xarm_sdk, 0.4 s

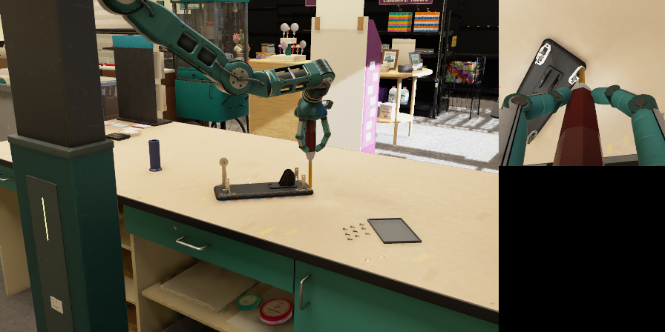R 590 -214 157, 1 0 -100, -62 -78 0, 24, tips 0 -22 151, 18 10 151, -16 9 151. Base. Camera -717 -969 543, 76 58 -28, 60 -80 -1
arm.set_servo_cartesian([590.1, -213.9, 157.5, -179.7, -0.8, -38.6])
arm.set_gripper_position(138)
arm.move_thumb(0.0, -21.7, 151.4)
arm.move_index(18.2, 10.5, 151.1)
arm.move_middle(-15.7, 9.1, 151.2)
base.move(0.0, 0.0, 0.0)

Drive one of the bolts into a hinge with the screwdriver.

arm.set_servo_cartesian([588.6, -214.0, 153.5, -179.6, -0.5, -38.6])
arm.set_gripper_position(51)
arm.move_thumb(-2.0, 4.3, 137.4)
arm.move_index(-3.8, -5.5, 137.1)
arm.move_middle(6.3, -13.9, 134.2)
